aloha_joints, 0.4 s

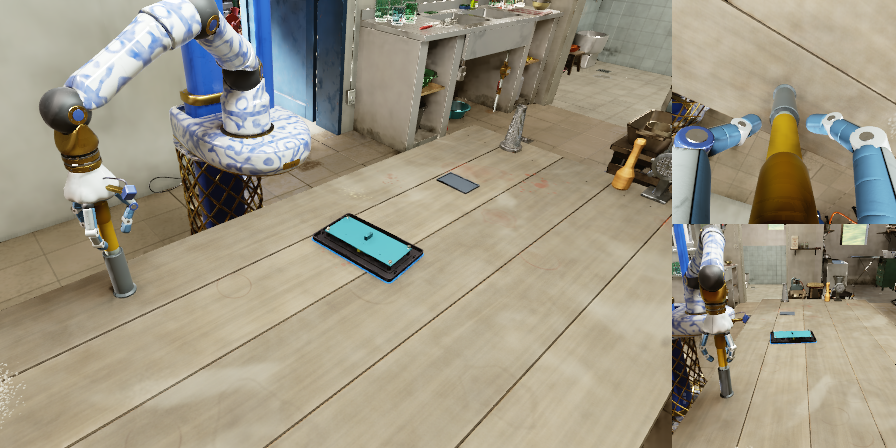R joints 45 51 -29 71 25 64 17, 341 -501 156, 0 1 -100, -4 -100 -1, 51, tips 0 -34 147, 29 17 147, -29 17 147. Torso joints 530. Base. Camera 1153 -641 679, -60 56 -57, 66 75 4
[0.777, 0.889, -0.512, 1.237, 0.436, 1.125, 0.296, 0.36, 0.000, -0.034, 0.147, 0.029, 0.017, 0.147, -0.029, 0.017, 0.147, 0.530, 0.000, 0.000, 0.000]

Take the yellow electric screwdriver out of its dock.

[0.779, 0.908, -0.507, 1.244, 0.441, 1.098, 0.293, 0.36, 0.000, -0.034, 0.147, 0.029, 0.017, 0.147, -0.030, 0.017, 0.147, 0.531, 0.000, 0.000, 0.000]
